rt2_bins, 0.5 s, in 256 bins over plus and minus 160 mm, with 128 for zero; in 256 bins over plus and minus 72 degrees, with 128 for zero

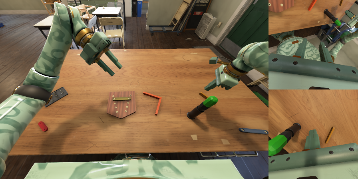R 454 -399 165, 8 12 -99, 90 -43 2, 0. L 441 71 309, -39 -65 -65, 14 -74 66, 36. Base. Camera 165 -1 543, 60 -1 -80, -1 -100 0

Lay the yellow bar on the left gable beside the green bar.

0 129 120 117 127 130 120 190 128 128 128 128 128 128 171 128 128 128
